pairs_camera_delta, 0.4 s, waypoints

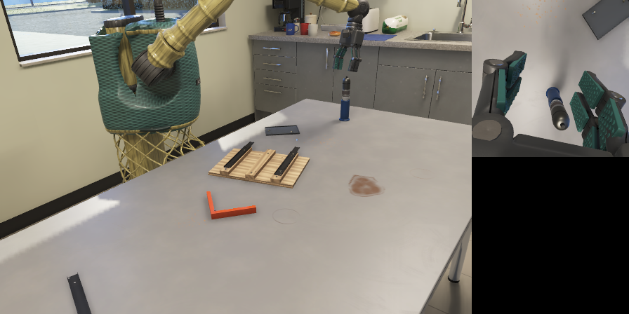R 458 -378 1571, -15 95 26, -59 -30 75, 68. Base. Camera 1374, -6 -91 -42

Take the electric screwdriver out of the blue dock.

position x=+36 y=-20 z=+78 rotation rx=+7.6 ry=+18.0 rz=-4.5 grip=+5
